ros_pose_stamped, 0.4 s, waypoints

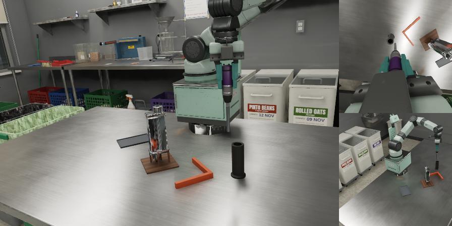R 384 232 305, 0 0 -100, 36 -93 0, 32. Camera 1164 505 480, -81 -50 -29, -50 86 -9
pose: {position: {x: 0.3836, y: 0.2320, z: 0.3046}, orientation: {x: 0.983, y: 0.183, z: -0.002, w: 0.002}}
gripper: {position: 0.0318}

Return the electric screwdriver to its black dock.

pose: {position: {x: 0.3786, y: 0.2600, z: 0.2780}, orientation: {x: 0.983, y: 0.183, z: -0.002, w: 0.000}}
gripper: {position: 0.0218}
